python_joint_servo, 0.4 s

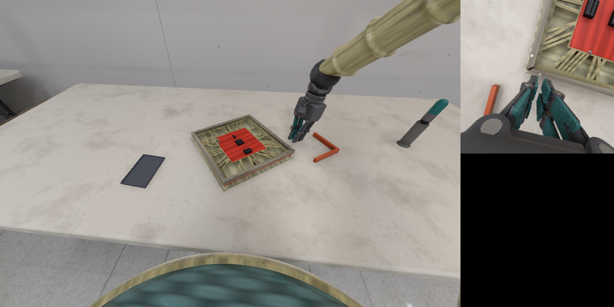R joints 150 13 11 109 -12 -49 67, 683 -193 838, -9 13 -99, 81 58 0, 10. Torso joints 407. Base. Head 6 44. Camera 132 8 1259, 71 8 -70, 11 -99 0
arm.servo_j([2.622, 0.230, 0.187, 1.897, -0.213, -0.847, 1.163])
arm.gripper.move(0.010)
torso.move(0.407)
base.move(0.000, 0.000, 0.000)
head.move(0.109, 0.775)

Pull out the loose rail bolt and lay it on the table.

arm.servo_j([2.609, 0.226, 0.185, 1.906, -0.213, -0.824, 1.163])
